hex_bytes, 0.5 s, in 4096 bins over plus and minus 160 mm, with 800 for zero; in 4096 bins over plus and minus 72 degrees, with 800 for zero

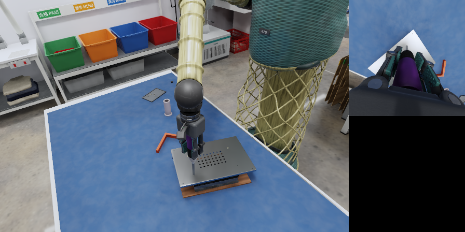R 10 589 557, 0 100 -1, -72 0 69, 34. Base. Camera 831, -6 61 79, 100 9 0

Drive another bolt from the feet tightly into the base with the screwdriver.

7FF809837800800800C79800800800
